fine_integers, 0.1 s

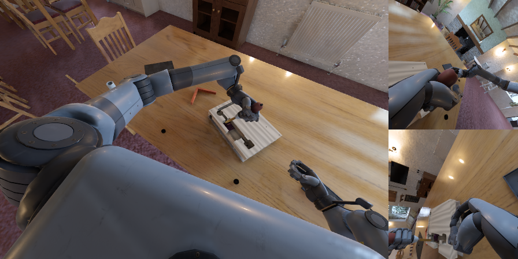R 360 -286 121, 35 94 1, 77 -29 -56, 0, tips 18 39 107, 24 50 109, 6 43 72, -13 41 64. L 421 -82 218, -97 -22 -13, -25 91 34, 0, tips 38 -59 105, 24 -37 70, 6 -36 69, -13 -33 63. Base. Head 21 62. Camera 110 23 647, 44 17 -88, 36 -93 0
36019,-28619,12081,-15841,-4987,-10347,0,1761,3917,10743,2419,5003,10869,560,4346,7238,-1319,4064,6420,42103,-8169,21773,4809,-16363,-981,0,3826,-5908,10475,2407,-3677,6971,560,-3576,6900,-1251,-3276,6291,0,0,0,3657,10858

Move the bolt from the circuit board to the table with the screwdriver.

36002,-28604,12093,-15840,-4990,-10350,0,1784,3964,10721,2423,4961,10844,560,4346,7181,-1321,4063,6429,42632,-7342,22040,4608,-16130,-701,0,3719,-6239,10321,2207,-4475,5665,860,-4674,5997,-1049,-4369,5292,1,10,0,3657,10858
